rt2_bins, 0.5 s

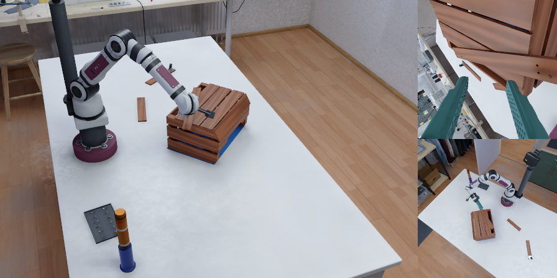R 343 -151 227, 25 78 -58, -61 -33 -72, 48. Camera -82 -1475 1144, 28 74 -61, 94 -35 2

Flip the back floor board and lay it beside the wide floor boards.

0 135 144 131 79 101 179 101
